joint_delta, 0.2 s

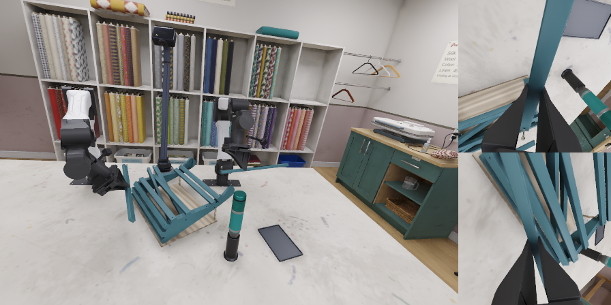R joints 20 12 97 65 52 9, 310 -90 132, -13 61 -78, -18 76 62, 10. L joints -6 -30 112 77 84 -86, 264 349 196, 37 -6 -93, 92 17 35, 18. Camera 990 135 556, -91 18 -37, 15 98 11

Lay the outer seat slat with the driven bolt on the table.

R500500500500500500490 L415500512464494494490
